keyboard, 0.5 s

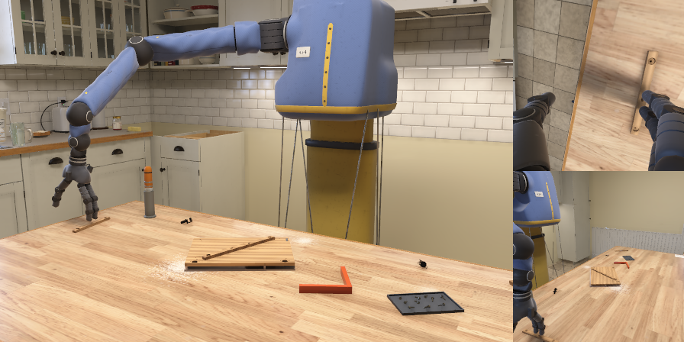R -689 465 1690, -18 98 7, 91 19 -36, 150, tips 0 -87 177, 15 85 178, -15 85 178. Base. Camera 523, 0 19 98, 100 0 0

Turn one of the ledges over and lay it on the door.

> d29 r15 s10 k1 l4 x38 thumb 0 13 0 index 0 -20 0 middle 0 -21 0
